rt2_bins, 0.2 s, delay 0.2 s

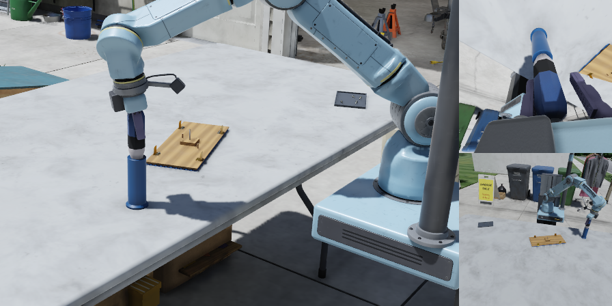R 488 402 170, -10 -15 -98, 83 -56 0, 51. Base. Camera -467 1405 680, 55 -75 -37, -80 -60 4

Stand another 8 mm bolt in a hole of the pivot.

0 127 129 134 128 128 128 77 128 128 128
